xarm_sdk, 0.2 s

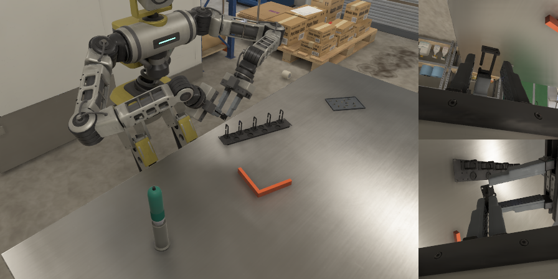R 385 -18 942, 1 71 -71, 2 71 71, 4. L 385 19 932, 0 -67 -74, 100 0 0, 39. Base. Camera 1066 -709 1590, -56 54 -62, 69 72 0
right.set_servo_cartesian([385.0, -17.5, 941.9, 135.1, -0.6, 178.8])
right.set_gripper_position(33)
left.set_servo_cartesian([385.5, 19.5, 932.3, 179.7, 42.0, 89.9])
left.set_gripper_position(298)
base.move(0.0, 0.0, 0.0)

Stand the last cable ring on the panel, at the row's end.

right.set_servo_cartesian([384.8, -17.4, 942.2, 135.1, -0.6, 178.8])
right.set_gripper_position(1)
left.set_servo_cartesian([384.5, 35.7, 951.3, 179.8, 42.1, 89.9])
